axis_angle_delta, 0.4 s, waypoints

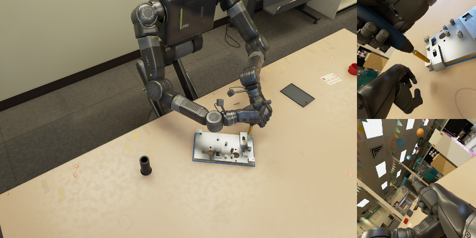R 589 11 211, -23 97 11, 96 21 16, 0, tips 66 94 79, 21 35 71, 5 30 66, -11 26 62, -27 39 74. L 579 35 42, 8 19 -98, -97 24 -3, 5, tips 17 -32 106, 18 -62 108, 6 -43 74, -10 -40 66, -21 -39 59. Base. Camera 1072 -720 1057, -54 35 -77, 54 84 0

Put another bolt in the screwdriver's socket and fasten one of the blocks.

right position: 0.1 -0.1 -0.5; rotation: 0.52 0.84 -0.18 0.1; thumb: -0.2 0.1 0.1; index: 0.0 0.0 -0.5; middle: 0.0 0.3 -0.6; ring: 0.0 0.2 -0.5; little: 0.0 0.0 -0.3
left position: 0.0 0.0 0.0; gripper: 0.5; thumb: 0.0 0.0 0.0; index: 0.0 0.0 0.0; middle: 0.0 -0.1 0.0; ring: 0.0 0.0 0.0; little: 0.0 0.0 0.0
base: 0.0 0.0 0.0
